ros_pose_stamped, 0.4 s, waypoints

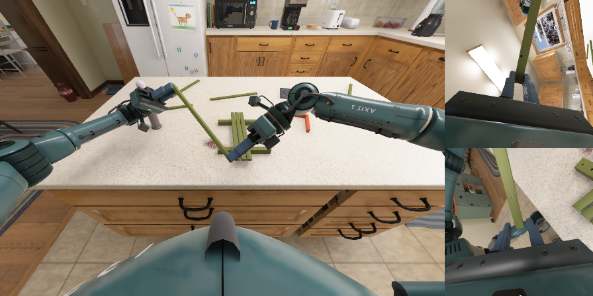R 380 -33 135, -26 72 -64, 67 -34 -66, 32. L 578 161 232, 1 -88 47, 66 -35 -66, 17. Base. Head 0 45. Camera 111 0 432, 71 0 -71, 0 -100 0
right_pose: {position: {x: 0.3800, y: -0.0329, z: 0.1351}, orientation: {x: -0.818, y: -0.387, z: -0.040, w: 0.424}}
right_gripper: {position: 0.0325}
left_pose: {position: {x: 0.5777, y: 0.1608, z: 0.2325}, orientation: {x: 0.180, y: 0.483, z: -0.800, w: 0.305}}
left_gripper: {position: 0.0166}
base: {forward: 0.0000, left: 0.0000, turn_left: 0.000}
head: {pan: 0.001, tilt: 0.784}

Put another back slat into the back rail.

right_pose: {position: {x: 0.3777, y: -0.0265, z: 0.1296}, orientation: {x: -0.819, y: -0.386, z: -0.040, w: 0.422}}
left_pose: {position: {x: 0.5777, y: 0.1608, z: 0.2326}, orientation: {x: 0.179, y: 0.483, z: -0.801, w: 0.305}}
left_gripper: {position: 0.0004}
head: {pan: -0.001, tilt: 0.784}
